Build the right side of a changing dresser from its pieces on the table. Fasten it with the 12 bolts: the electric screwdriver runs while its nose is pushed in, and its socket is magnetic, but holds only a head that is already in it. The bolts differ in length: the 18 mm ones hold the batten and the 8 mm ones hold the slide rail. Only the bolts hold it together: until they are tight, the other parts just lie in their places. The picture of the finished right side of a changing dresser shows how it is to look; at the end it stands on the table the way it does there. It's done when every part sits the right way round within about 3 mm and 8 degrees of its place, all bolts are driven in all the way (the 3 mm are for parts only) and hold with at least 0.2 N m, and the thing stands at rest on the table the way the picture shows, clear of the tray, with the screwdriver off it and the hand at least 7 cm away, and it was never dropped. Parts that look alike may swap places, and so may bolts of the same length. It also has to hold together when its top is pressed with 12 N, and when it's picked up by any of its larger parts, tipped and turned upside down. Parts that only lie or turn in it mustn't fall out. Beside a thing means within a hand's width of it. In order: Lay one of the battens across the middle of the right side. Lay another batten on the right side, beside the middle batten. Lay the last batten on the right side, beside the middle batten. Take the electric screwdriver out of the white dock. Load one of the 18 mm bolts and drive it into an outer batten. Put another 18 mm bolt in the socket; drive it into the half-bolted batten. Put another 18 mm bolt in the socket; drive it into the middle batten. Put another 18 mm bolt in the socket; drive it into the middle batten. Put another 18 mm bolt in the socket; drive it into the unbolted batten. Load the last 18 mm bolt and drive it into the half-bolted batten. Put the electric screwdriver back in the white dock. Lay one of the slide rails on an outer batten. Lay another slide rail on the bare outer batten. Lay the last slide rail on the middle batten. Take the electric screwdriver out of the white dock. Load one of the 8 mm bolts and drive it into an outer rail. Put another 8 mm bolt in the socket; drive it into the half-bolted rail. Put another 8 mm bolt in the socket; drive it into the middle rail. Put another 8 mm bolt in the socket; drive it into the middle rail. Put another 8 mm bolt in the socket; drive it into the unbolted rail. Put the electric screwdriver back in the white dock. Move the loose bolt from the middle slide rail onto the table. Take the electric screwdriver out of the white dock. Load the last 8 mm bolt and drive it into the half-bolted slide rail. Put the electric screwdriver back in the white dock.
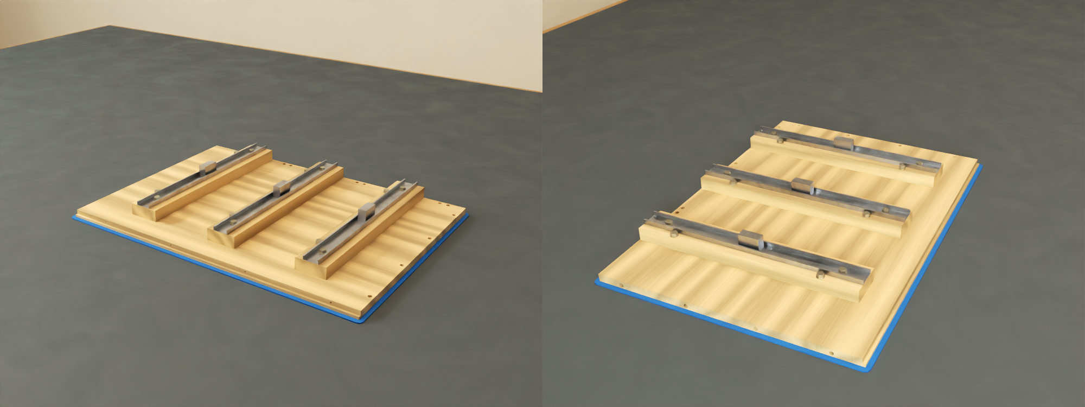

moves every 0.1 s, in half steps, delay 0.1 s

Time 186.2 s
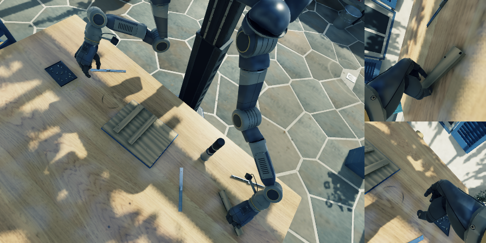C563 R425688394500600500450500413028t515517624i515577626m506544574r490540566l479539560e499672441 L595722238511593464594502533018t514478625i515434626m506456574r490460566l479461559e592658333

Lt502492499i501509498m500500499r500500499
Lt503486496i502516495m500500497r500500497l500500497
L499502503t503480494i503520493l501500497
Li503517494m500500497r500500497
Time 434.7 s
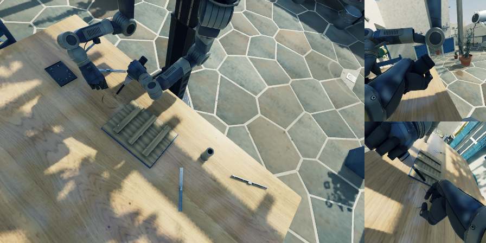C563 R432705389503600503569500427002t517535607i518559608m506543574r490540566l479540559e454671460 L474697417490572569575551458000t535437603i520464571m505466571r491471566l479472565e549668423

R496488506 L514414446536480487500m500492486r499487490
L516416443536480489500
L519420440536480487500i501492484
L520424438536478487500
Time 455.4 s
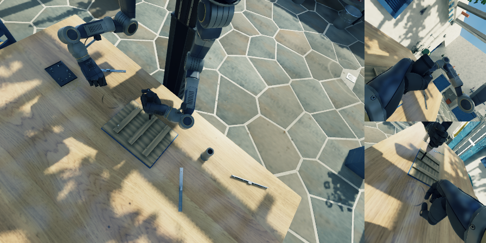C563 R430703390500600500569500427002t517535607i518559608m506543574r490540566l479540559e456671462 L486679368451495587586514549000t535437603i520464571m506466571r491471566l479472565e543671410

hold
hold
Lm499492486
Ll498488480
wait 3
Ll499488480
hold
hold
Lr499487490
Lm500492486
hold
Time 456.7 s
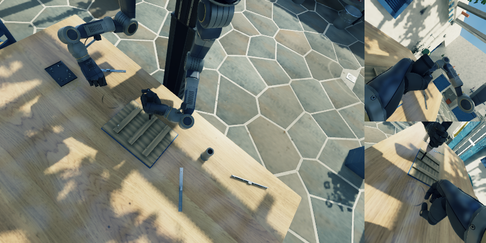C563 R430703390500600500569500427002t517535607i518559608m506543574r490540566l479540559e456671462 L486679368451495587586514549000t535437603i520464571m505466571r491470566l479472565e543671410

hold
Ll499488480
hold
hold
Lr498488489
hold
hold
Li502492485
Ll500488480
hold
hold
hold
Ll499488480
hold
hold
hold
hold
Li501492485
hold
hold
hold
hold
Lr499488489
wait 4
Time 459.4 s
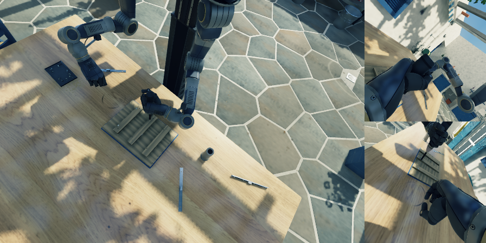C563 R430703390500600500569500427002t517535607i518559608m506543574r490540566l479540559e456671462 L486679368451495587586514549000t535437603i520464571m505466571r491470566l479472566e543671410

hold
Lm501492486
hold
hold
Lr498488489l498488480
Lm500492486
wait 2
Ll499488480
hold
Lm499492486
hold
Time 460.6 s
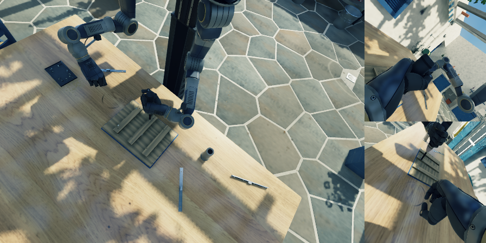C563 R430703390500600500569500427002t517535607i518559608m506543574r490540566l479540559e456671462 L486679368451495587586514549000t535437603i520464571m506466571r491471566l479472565e543671410

R499496503499502503500
R493488505499508503500 L502502499
R484480510500522500500 L502500499
R476474515500536500500 L502496499
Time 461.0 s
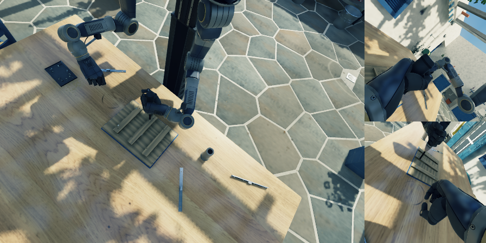C563 R429701390499600500565500424002t517535607i518559608m506543574r490540566l479540559e456671463 L486678368451495587586514549000t535437603i520464571m505466571r491471566l479472565e543671410

R469472520500548500500 L502494493508498497500i501492484
R465476521500556500500 L498492484514498497500
R462480524500558500500 L494494472519500495500
R460484525500560500500 L491494463526500490500
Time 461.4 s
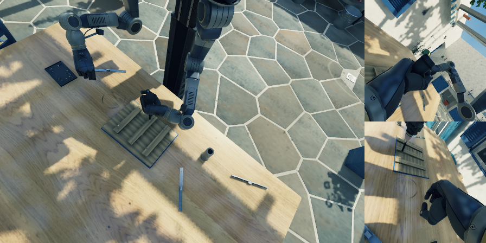C563 R422696395500600500532500405002t517535607i519559608m506543574r490540566l479540559e461672466 L485677365450490586586510550000t535437603i520464571m505466571r491471566l479472565e543671409

R458490526500560500500 L486496456530500489500m500492486
R454494527500560500500 L486498454532500488500l500488480
R454496527500560500500 L487502453530498489500
R454498527501560502500 L488504455530498489500
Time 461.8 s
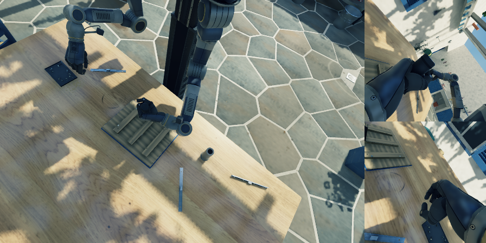C563 R412694400500600500486500401002t517535607i519559608m506543574r490540566l479540559e467672470 L482676355450474583586492550000t535437603i520464571m505466571r491471566l479472565e546672401

R454502527501560502500 L488500460526498490500
R453504528498560501500 L491496469519500493500
R453506530498560501500 L495486481511500494500
R452506532496560499500 L496474489
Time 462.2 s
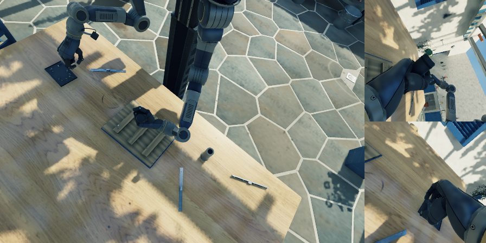C563 R401694406500600500443500418002t517535607i519559608m506543574r490540566l479540559e470671472 L480675347448463577585479548000t535437603i520464571m505466571r491471566l479472565e547671394

R452510532494560500500 L497464497497500497500m501492486e508500499
R451512530494560500500 L498458507490502497500
R453514530491560499500 L498464518482504496500l499488480
R453514530491560499500 L495478534468508494500
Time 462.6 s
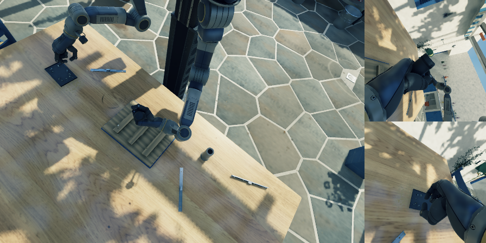C563 R390697412500600495412497453002t517535607i519559608m506543574r490540566l479540559e472671473 L479668346448467579585479547000t535437603i520464571m506466571r491471566l479472565e548671393

R455516529492558501500 L494490543455512493500
R457518528492558501500 L494502547445516490500
R459520528490560502500 L493510551440518488500m500492486
R461520527490560502500 L492514554440516488500
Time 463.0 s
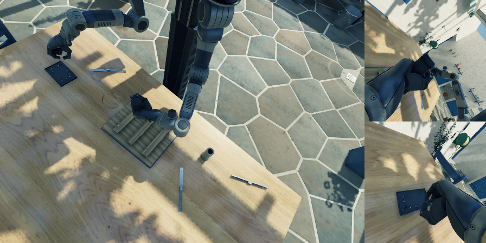C563 R379701418496599488400496496002t517535607i519559608m506543574r490540566l479540559e470671472 L478669356455500589589489544000t535437603i520464571m506466571r491471566l479472565e548671395

R463522526491558499500 L493518556441516489500
R464524524491558499500 L493520558441518489500r499487490
R467526520491556499500 L493522558440518488500
R469528520494552500500 L492524560441516489500
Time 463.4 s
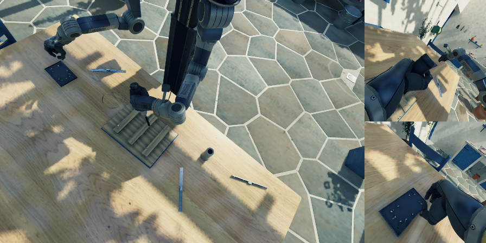C563 R372705423491598485406497535002t517535607i519559608m506543574r490540566l479540559e464672468 L476674367467538587593499536000t535437603i520464571m506466571r491471566l479472565e547672401

R475526518494540500500 L493524562441516489500
R483520512496526499500 L493526564440516488500i502492485
R493512509498514501500 L492528567440516488500
R497502503 L492530567441518489500
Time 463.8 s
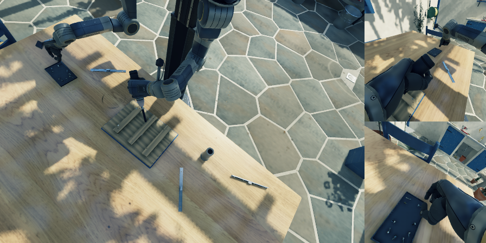C563 R365711427486598484422500563002t517535607i519559608m506543574r490540566l479540559e458672464 L475683381483578560598504522000t535437603i520464571m506466571r491470567l479472565e545670415

L492532567441518489500e519464595
R502498499500500500500 L494532566441518489500m499492486e545460584
R503500501 L496532565447520494500e567464557
L498534565460526500500r498488489
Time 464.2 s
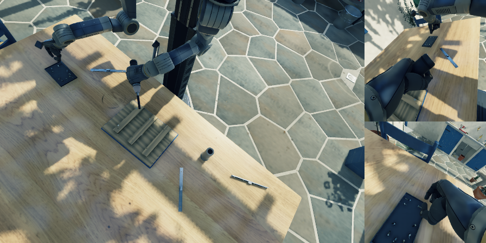C563 R365712427486598484423500564002t517535607i519559608m506543574r490540566l479540559e458671464 L473691394496597522600503506000t535437603i520464571m505466571r491470567l479472565e550663434

L498534560479532506500
R502498499 L498536554500540511500
L499536549514546516500
L498532547524550519500m500492486
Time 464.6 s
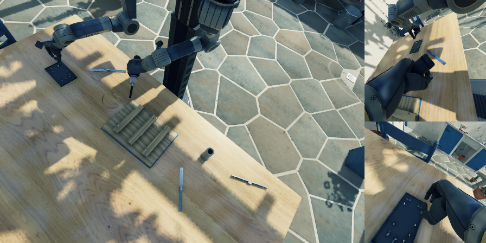C563 R365712427486598484423500564002t517535607i519559608m506543574r490540566l479540559e457671464 L472700407495599513597508478000t535437603i520464571m505466571r491471566l479472565e560659438

L498530547526550520500
L497528546528550520500
L498524541528548518500
L497520539525544516500
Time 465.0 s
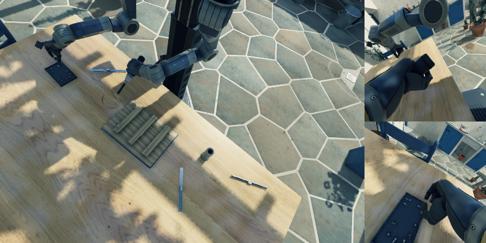C563 R365712427486598484423500564002t517535607i519559608m506543574r490540566l479540559e457671464 L471707418490593536580529447000t535437603i520464571m505466571r491471566l479472565e558665428

L498514535520534514500
L501508525512520509500i501492484
L502502516506510504500
Ll499488481
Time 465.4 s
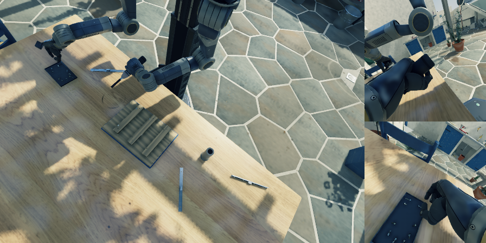C563 R365712427486598484423500564002t517535607i519559608m506543574r490540566l479540559e458671464 L470710425492587549564542435000t535437603i520464571m505466571r491471566l479472565e555669418

L501498502m501492486
L502498499499500503500
Lr499487490
hold
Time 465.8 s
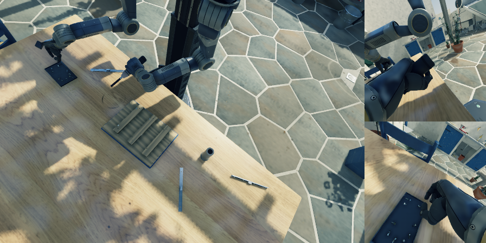C563 R365712427486598484423500564002t517535607i519559608m506543574r490540566l479540559e458671464 L470710426492586550562544435000t535437603i520464571m506466571r491471566l479472565e554669417

hold
hold
hold
hold
Lm500492486
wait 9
Lr498488489
Lm499491486
hold
hold
hold
hold
hold
Lm500491486
hold
hold
hold
Lr499487490
Lm501491486
Li502492485
hold
hold
hold
hold
hold
R503500501
R503514501500498500500 Lm500491486
R503530501500494500500 Li501492485
R501544502500494500500
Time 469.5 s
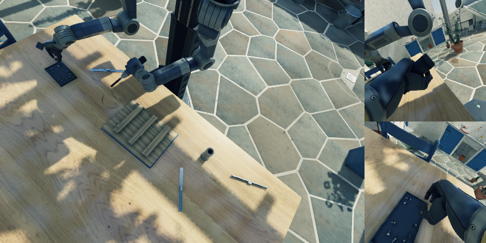C563 R365714427486598484422500563002t517535607i519559608m506543574r490540566l479540559e458671464 L470710426492586550562544435000t535437603i520464571m506466571r491470566l479472565e554669417

R501550502500494500500
R503542501
R503528501500498500500
R504514499500494500500
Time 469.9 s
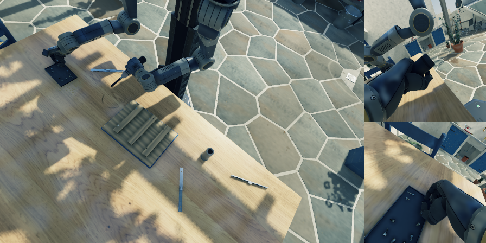C563 R365724427487598483420500560002t517535607i519559608m506543574r490540566l479540559e459671465 L470710426492586550562544435000t535437603i520464571m506466571r491470566l479472565e554669417

R506506498499486503500
R509502497499472503500 Lm499491486
R512500498500460500500
R511500500500454500500
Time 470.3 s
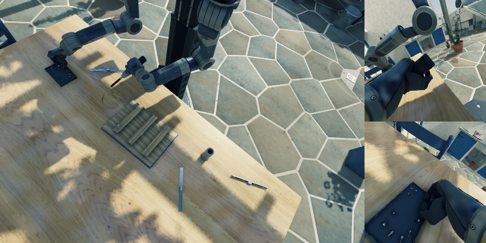C563 R366726426490598481411500546002t517535607i519559608m506543574r490540566l479540559e461672466 L470710426492586550562544435000t535437603i520464571m505466571r491470566l479472565e554669417

R509500501500456500500
R506500504500470500500
R500502506 Lr498488489
R501504504500496500500 Lm500491486
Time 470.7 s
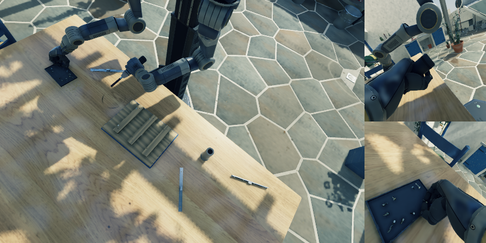C563 R368726426495598479402500521002t517535607i519559608m506543574r490540566l479540559e466672469 L470710426492586550562544435000t535437603i520464571m505466571r491470566l479472565e554669417

R503506501
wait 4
Lm501491486
Rt500504500i500495500
hold
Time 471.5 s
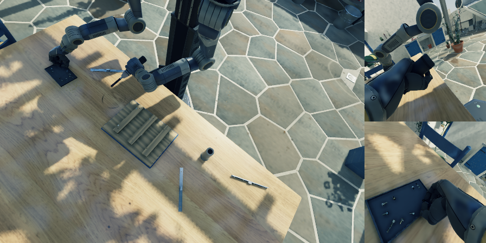C563 R368727426496598479402500520001t518535606i519559608m506543574r490540566l479540559e466672469 L470710426492586550562544435000t535437603i520464571m505466571r491471566l479472565e554669417

Lr499487490l499487482
Ri501495500
hold
Rt499503500
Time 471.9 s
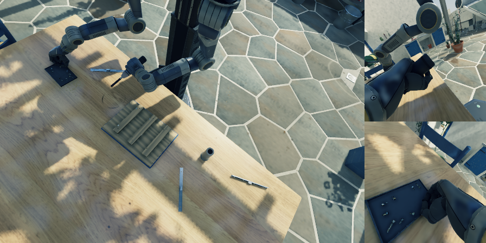C563 R367727426496598479402500520000t518539606i519554608m506543574r490540566l479540559e466672469 L470710426492586550562544435000t535437603i520464571m506466571r491470566l479471566e554669417

Rt500499500i499500500
Rt500501499i500498499m500500499r500500499l500500499
Rt500502498i500497498m501500497r500500497l500500497 Li501492484m500491486
Ll499488481
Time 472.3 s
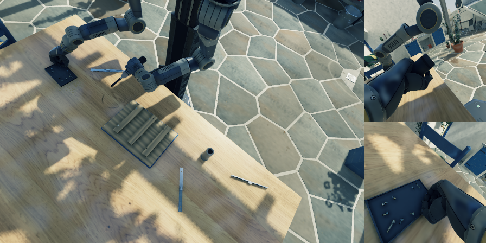C563 R367727426495598479402500520000t518539606i519552607m506543574r490540566l479540559e466672469 L470710426492586550562544435000t535437603i520464571m506466571r491470566l479471566e554669417

R503500503m500500497r500500497
R505496502m500500497r500501497l500501498 Lr499488489
R503490503
R502482499t501503499i501497498m500501498
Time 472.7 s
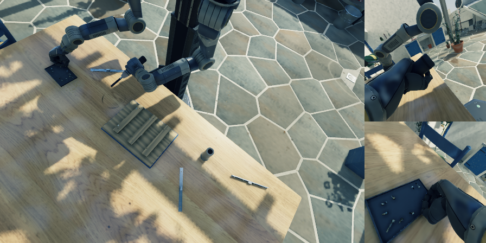C563 R368727427496598479402500520000t518539605i519552607m506543570r490540562l479540556e466672469 L470710426492586550562544435000t535437603i520464571m506466571r491470566l479471565e554669417

R502480499t501504499i501496498m500501498r500501499l500500499
R503482501t501504498m500501498r500501498l500500499
R501488502t501505498i501495498m500500498l500500498
Rt501506497i501494497m500500498r500501498
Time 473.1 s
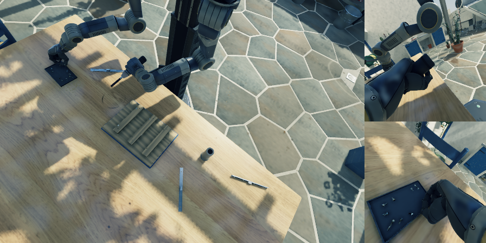C563 R368723427496598479402500520000t518539606i520552607m507544567r490541560l478541554e466671469 L470710426492586550562544435000t535437603i520464571m506466571r491470566l479471565e554669417

R502498499t501507497i501493496m500500498r500501498l500501498 Lm499491486
Rm500501498r500501498
Rt500508496m500501498
Rr500501499l500500499
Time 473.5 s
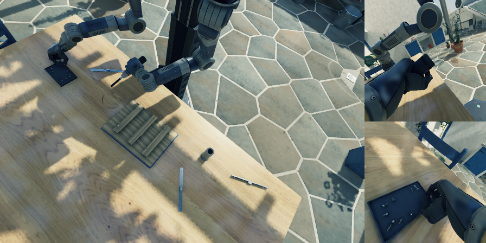C563 R368723427496598479402500520000t518539606i520552608m507545565r490543557l478542552e466671469 L470710426492586550562544435000t535437603i520464571m505466571r491470566l479471565e554669417

Rm500500499
Rt501507496m500500499 Lm500491486
Li502492485
R504494499r499500499 L503504501
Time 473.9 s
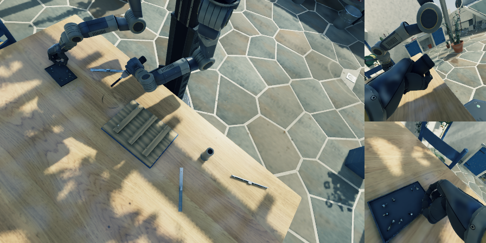C563 R368723427496598479402500520000t518540606i521552608m507545563r490543557l478542551e466671469 L470710426492586550562544435000t535437603i520464571m505466571r491470566l479471565e554669417

R511486494504498501500 L504516501r498488490
R522478486513490500500 L504532501
R534470477520476497500 L504548499
R545468471522462496500 L503556497
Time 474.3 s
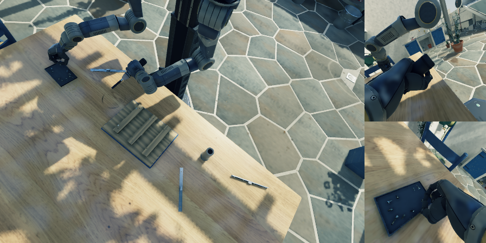C563 R371719425497599486401499514000t518540606i521552608m507545563r489543556l478542551e467671469 L471716426492586550562544435000t535437603i520464571m505466571r491470566l479471565e554669416

R553472464519448495500 L500550494m501491486
R557480463512438491500 L498538494
R561484463503432490500 L496528495
R563486462497432491500 L497518497r499488489
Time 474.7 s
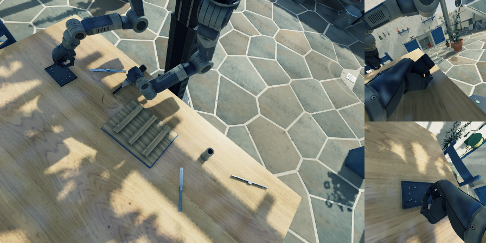C563 R383714417505600498404504473000t518540606i521552608m507545563r489543556l478542551e468671471 L470727425492586551562544435000t535437603i520464571m506466571r491470566l479471565e552670412

R565490462494432489500 L499508498
R564494460493432488500 L502504499
R562498460493434488500t502508496 L502502499
R562498460493434488500 Lm500491486
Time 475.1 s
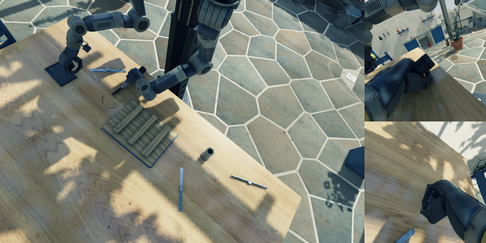C563 R397712408513599500431509429000t518540606i521552608m507545563r489543556l478542551e470671472 L470729425491587549562544435000t535437603i520464571m506466571r491470566l479471565e552670411

R564500460493434488500 Lt499497499i501492484
R565502457493434488500
R565506457493432488500i500492495
R564508460495432487500 Lt498496498
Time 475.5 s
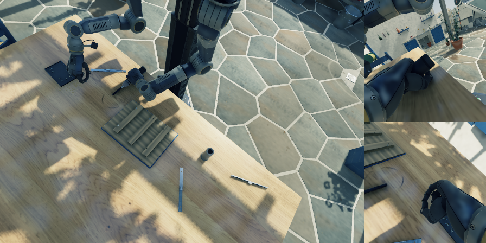C563 R412713399521598505476510404000t518540606i521552608m507545563r489543556l478542551e466671469 L470729424491587549562543434000t536437603i520464571m506466571r491470566l479471565e552670411

R562512460495434487500
R562514460494432489500e450496473
R559516462494432489500 Lt498496498
R554522466494436489500 Lt497495497
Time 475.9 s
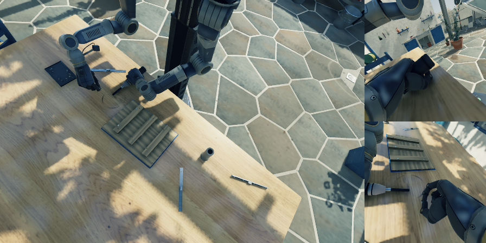C563 R426716390524596514529506404000t518540606i523551608m507545563r489543556l478542551e456671463 L470729424491587549562543434000t535436603i520464571m506466571r491470566l479471565e552670411

R552528466494440489500 Lt498496498
R544532474495452491500t502508495 Lt499497499
R532536482497468492500 Lt499498499
R519532489499482496500
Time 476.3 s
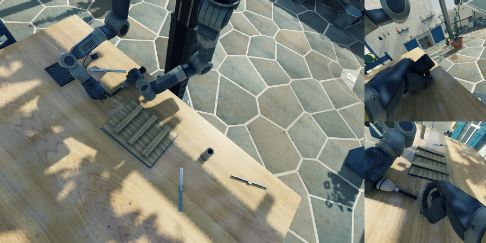C563 R436723384524595521565500424000t518540606i523551608m507545563r489543556l478542551e446669455 L470729424491587549562543434000t535436603i520464571m506466571r491470566l479471565e552670411

R509524497 Lm499491487
R504514501
R503508501t503508495
Rt503507496i498494496 Lt498497498
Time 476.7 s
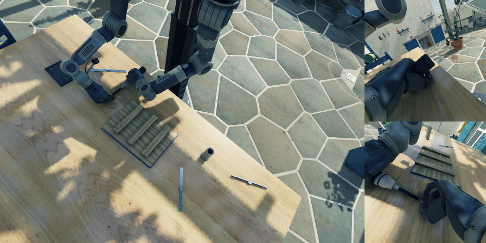C563 R438727383524595522569499428000t518539606i523551607m507545563r489543556l478542551e444667452 L470729424491587549562543434000t535436603i520464571m505466571r491470566l479471565e552670411

hold
R501504502t501504498i497497498m500499501r500499501l501500501 Lt499498499m500491486
R501504502500500500500m500499503r500499502l501499502
Rm500499504r500499503l501499503
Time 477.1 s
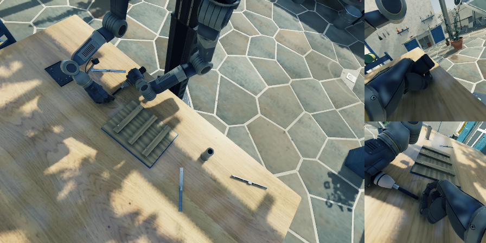C563 R438727383524595521569498428000t519539606i521551607m507545563r489543557l478541551e444667452 L470729424491587549562543434000t535436602i520464571m505466571r491470566l479471565e552670411

Ri499497499
Rm500500502r500499502
Lm501491486
hold
Rm500500501 Li502492484
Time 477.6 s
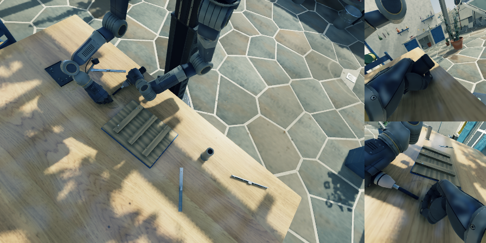C563 R438727383524595521569498428000t519539606i519552607m507544568r490541560l478540554e444667452 L470729424491587549562543434000t536437603i520464571m506466571r491470566l479471565e552670411

Rl500500501
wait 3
Rl501500500
hold
L498498501
L496498499
Rt500505498 L495496498m500492486
L494496496
L494496496l499488480
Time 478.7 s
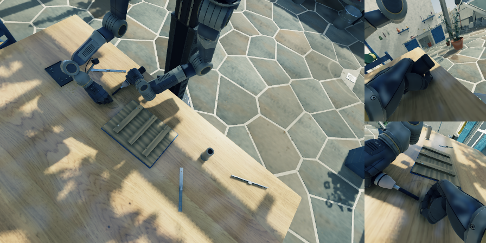C563 R438727383524595521569498428000t519539606i519552607m507544568r490541560l479540555e444667452 L469728424491587549562543435000t536437603i520464571m506466571r491470566l479471565e552671410

L494496496
R501502502 L494498496
L495498493
R501502502 L495498493r498488490
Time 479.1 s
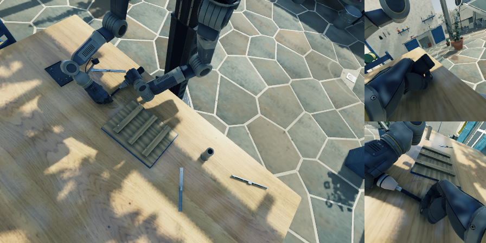C563 R438727383524595521569498428000t519539606i519552607m507544568r490541560l479540555e444667452 L467728423491586550562544435000t536437603i520464571m506466571r491470566l479472565e551671407

Rt501506497m500500499 L493498492
Ri501496498r500501499l500500499 L493498492
Rt501506497i501495498m500500498r500501498 L495498491i501492484m499491486
Rt501507496i501494497l500501498 L495498491
